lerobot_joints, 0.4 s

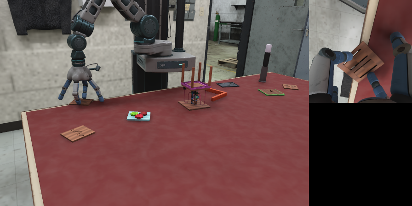R joints 47 25 39 116 0 25 -53, 282 -452 781, 0 -1 -100, 95 -32 0, 56, tips 0 -38 157, 97 0 156, 0 37 157, -101 0 155. Torso joints 594. Base. Camera 1402 -403 1169, -90 25 -36, 26 96 2
{"j1.pos": 46.7, "j2.pos": 24.8, "j3.pos": 38.9, "j4.pos": 116.0, "j5.pos": -0.1, "j6.pos": 24.6, "j7.pos": -53.0, "grip.pos": 35, "thumb_x.pos": 0.0, "thumb_y.pos": -37.5, "thumb_z.pos": 156.7, "index_x.pos": 97.1, "index_y.pos": 0.0, "index_z.pos": 155.8, "middle_x.pos": 0.0, "middle_y.pos": 37.0, "middle_z.pos": 157.2, "ring_x.pos": -101.2, "ring_y.pos": 0.0, "ring_z.pos": 154.8, "t1.pos": 593.9, "forward.pos": 0.0, "left.pos": 0.0, "turn_left.pos": 0.0}

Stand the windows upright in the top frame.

{"j1.pos": 49.2, "j2.pos": 20.5, "j3.pos": 36.2, "j4.pos": 123.1, "j5.pos": 0.2, "j6.pos": 20.6, "j7.pos": -78.0, "grip.pos": 25, "thumb_x.pos": 0.0, "thumb_y.pos": -32.8, "thumb_z.pos": 155.5, "index_x.pos": 97.2, "index_y.pos": 0.0, "index_z.pos": 155.7, "middle_x.pos": 0.0, "middle_y.pos": 28.4, "middle_z.pos": 155.0, "ring_x.pos": -104.1, "ring_y.pos": 0.0, "ring_z.pos": 152.9, "t1.pos": 593.7, "forward.pos": 0.0, "left.pos": 0.0, "turn_left.pos": 0.0}
